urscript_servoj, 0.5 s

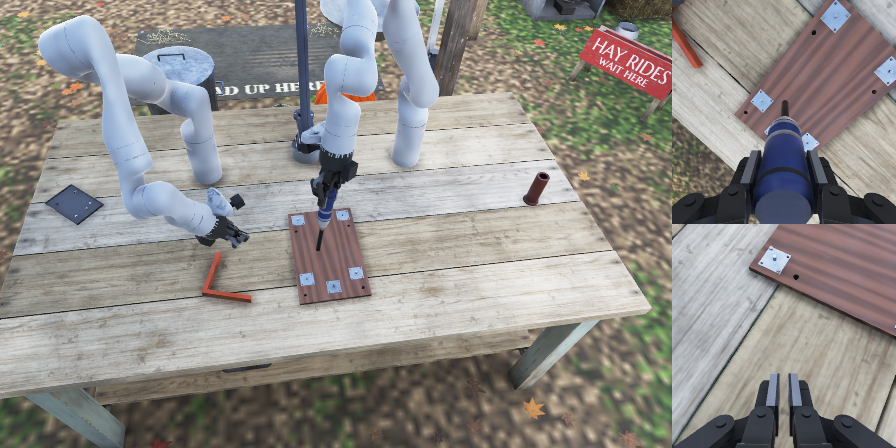R joints -26 42 -30 108 -13 52 129, 402 -221 862, -28 49 -82, 87 49 0, 7. L joints 76 26 54 94 -28 62 -58, 431 7 1018, 12 -14 -98, -67 72 -19, 34. Camera 1171 -114 1844, -61 12 -78, 15 99 3
servoj([-0.4545, 0.7365, -0.5265, 1.8860, -0.2193, 0.9162, 2.2447]) # right
rq_move(235) # right
servoj([1.3295, 0.4475, 0.9389, 1.6397, -0.4908, 1.0886, -1.0149]) # left
rq_move(153) # left

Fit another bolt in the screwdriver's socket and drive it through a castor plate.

servoj([-0.5993, 0.5949, -0.4524, 1.9710, -0.0714, 0.8979, 2.3231]) # right
rq_move(230) # right
servoj([1.2151, 0.6868, 0.9530, 1.3291, -0.5866, 1.3303, -1.3623]) # left
rq_move(254) # left
